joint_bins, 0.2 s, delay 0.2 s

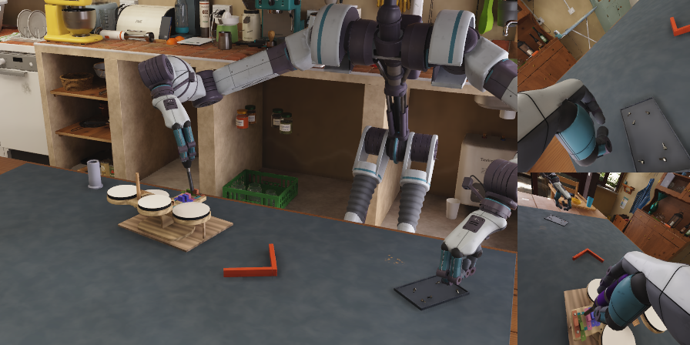R joints 50 63 -7 104 91 -79 -21, 648 -427 966, -9 12 -99, 73 68 2, 25, tips 23 36 153, 33 81 154, 10 82 153. L joints 72 59 -47 96 66 -56 3, 781 362 831, 0 0 -100, -91 42 0, 0, tips 24 -44 134, 27 -72 136, 9 -54 93. Torso joints 420. Base. Camera 2017 472 1547, -84 -41 -37, -44 90 0

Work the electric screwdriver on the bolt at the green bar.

130 132 123 138 103 125 184 22 128 128 128 128 128 128 128 128 128 128 128 128 128 128 128 128 0 128 128 128 128 128 128 128 128 128 128 128 128 128
